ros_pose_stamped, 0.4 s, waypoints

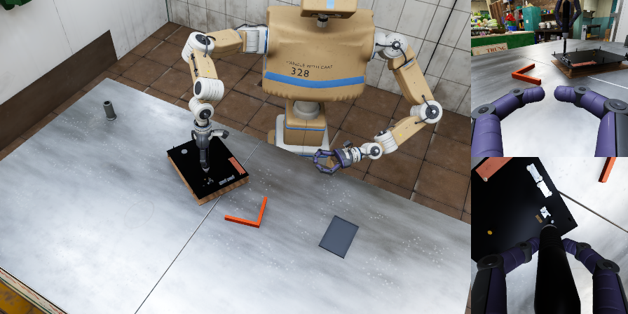R 481 -400 180, 5 0 -100, 100 1 5, 22, tips 0 -18 145, 0 21 146. L 413 6 110, 34 -94 -3, -94 -34 0, 9, tips 0 13 130, 0 -13 131. Base. Camera 1417 -209 1270, -66 -6 -75, -8 100 0
right_pose: {position: {x: 0.4807, y: -0.4004, z: 0.1802}, orientation: {x: 0.705, y: 0.709, z: 0.020, w: 0.018}}
right_gripper: {position: 0.0222}
right_thumb: {thumb_x: 0.0000, thumb_y: -0.0178, thumb_z: 0.1453}
right_index: {index_x: 0.0000, index_y: 0.0210, index_z: 0.1459}
left_pose: {position: {x: 0.4131, y: 0.0062, z: 0.1098}, orientation: {x: 0.589, y: -0.413, z: 0.569, w: 0.399}}
left_gripper: {position: 0.0095}
left_thumb: {thumb_x: 0.0000, thumb_y: 0.0133, thumb_z: 0.1302}
left_index: {index_x: 0.0000, index_y: -0.0128, index_z: 0.1306}
base: {forward: 0.0000, left: 0.0000, turn_left: 0.000}

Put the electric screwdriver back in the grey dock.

right_pose: {position: {x: 0.4864, y: -0.4044, z: 0.2034}, orientation: {x: 0.705, y: 0.709, z: 0.020, w: 0.018}}
right_gripper: {position: 0.0072}
right_thumb: {thumb_x: 0.0000, thumb_y: 0.0101, thumb_z: 0.1313}
right_index: {index_x: 0.0000, index_y: -0.0201, index_z: 0.1219}
left_pose: {position: {x: 0.4132, y: 0.0064, z: 0.1098}, orientation: {x: 0.589, y: -0.413, z: 0.569, w: 0.399}}
left_index: {index_x: 0.0000, index_y: -0.0129, index_z: 0.1306}
